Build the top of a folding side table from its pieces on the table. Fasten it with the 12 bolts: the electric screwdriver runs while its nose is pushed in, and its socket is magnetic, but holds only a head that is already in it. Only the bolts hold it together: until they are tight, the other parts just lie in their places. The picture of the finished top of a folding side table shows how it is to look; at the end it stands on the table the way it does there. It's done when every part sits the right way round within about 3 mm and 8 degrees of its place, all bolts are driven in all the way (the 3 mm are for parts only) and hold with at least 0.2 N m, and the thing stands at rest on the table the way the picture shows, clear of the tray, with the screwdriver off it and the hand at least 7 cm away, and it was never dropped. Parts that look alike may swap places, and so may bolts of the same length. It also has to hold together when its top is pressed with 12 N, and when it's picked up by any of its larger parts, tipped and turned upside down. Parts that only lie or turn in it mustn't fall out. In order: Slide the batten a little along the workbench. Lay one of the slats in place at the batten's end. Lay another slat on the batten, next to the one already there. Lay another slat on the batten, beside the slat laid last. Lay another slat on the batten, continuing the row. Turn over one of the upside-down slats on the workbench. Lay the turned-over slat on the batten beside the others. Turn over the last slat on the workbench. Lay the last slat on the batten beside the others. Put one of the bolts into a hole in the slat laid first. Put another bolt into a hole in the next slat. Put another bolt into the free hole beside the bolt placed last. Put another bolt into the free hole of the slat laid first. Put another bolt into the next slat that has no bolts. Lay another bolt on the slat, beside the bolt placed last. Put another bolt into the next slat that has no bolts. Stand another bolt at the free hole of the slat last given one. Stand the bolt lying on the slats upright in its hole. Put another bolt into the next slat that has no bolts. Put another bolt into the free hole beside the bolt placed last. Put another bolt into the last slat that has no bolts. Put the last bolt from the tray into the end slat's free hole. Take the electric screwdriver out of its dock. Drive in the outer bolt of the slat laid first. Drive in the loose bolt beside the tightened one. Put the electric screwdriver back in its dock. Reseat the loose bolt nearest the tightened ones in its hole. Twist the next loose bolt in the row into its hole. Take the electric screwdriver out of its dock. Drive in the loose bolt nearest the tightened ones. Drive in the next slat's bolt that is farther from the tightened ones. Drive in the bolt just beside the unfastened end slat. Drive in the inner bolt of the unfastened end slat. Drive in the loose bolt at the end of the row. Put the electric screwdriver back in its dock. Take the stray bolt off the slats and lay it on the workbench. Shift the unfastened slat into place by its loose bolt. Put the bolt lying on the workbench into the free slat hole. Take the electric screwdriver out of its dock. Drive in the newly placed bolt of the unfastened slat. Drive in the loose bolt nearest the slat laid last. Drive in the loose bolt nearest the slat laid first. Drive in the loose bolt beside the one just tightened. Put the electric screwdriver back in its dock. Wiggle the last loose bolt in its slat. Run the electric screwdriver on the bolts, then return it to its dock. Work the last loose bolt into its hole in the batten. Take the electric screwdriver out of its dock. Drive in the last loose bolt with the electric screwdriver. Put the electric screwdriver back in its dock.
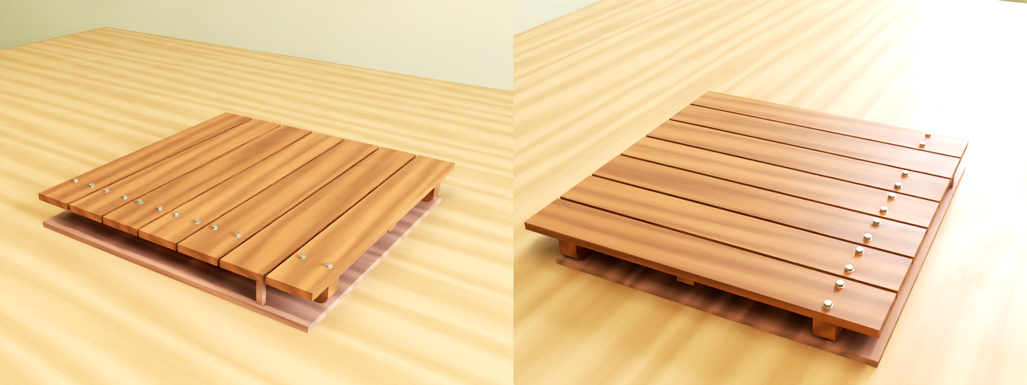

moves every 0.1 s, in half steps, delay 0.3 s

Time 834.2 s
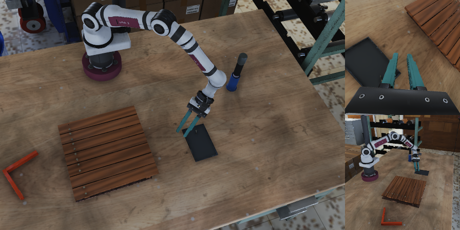C558 R537787406456568442412480543022

R545524537486466490500
R533526535494472491500
R523524526499480494500
R511518516499490496500
R503512508500496498500
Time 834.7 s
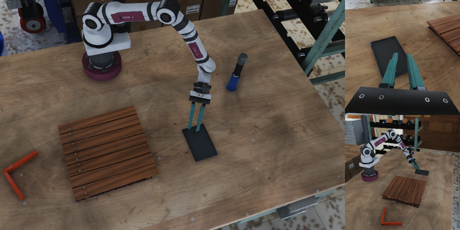C558 R550790413487553416401497513022

hold
hold
hold
hold
R500500500
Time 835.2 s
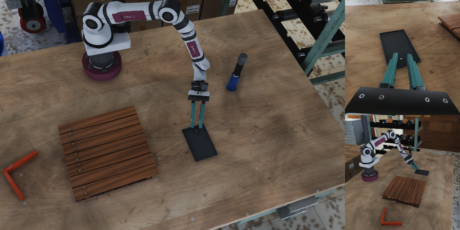C558 R552793416495553415400499506022

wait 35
R500500500500500500495
R501502496
R503506491500498500491
R502510489
R503512491500498500500
R501512496
R500512498
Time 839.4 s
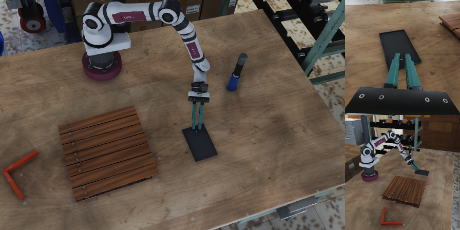C558 R552794415495553415400499505013

R500508500
R500506500
hold
hold
R500500500500500500487
